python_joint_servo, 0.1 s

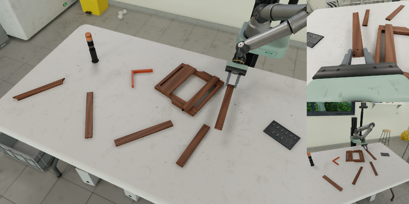R joints -49 58 -69 130 150 60 64, 614 -38 838, 88 2 -48, 3 -100 0, 35. Torso joints 403. Base. Camera 1635 -3 1849, -57 -29 -77, -42 91 -3
arm.servo_j([-0.862, 1.015, -1.209, 2.269, 2.611, 1.052, 1.117])
arm.gripper.move(0.035)
torso.move(0.403)
base.move(0.000, 0.000, 0.000)

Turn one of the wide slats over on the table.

arm.servo_j([-0.815, 1.000, -1.218, 2.232, 2.563, 1.055, 1.125])
arm.gripper.move(0.022)
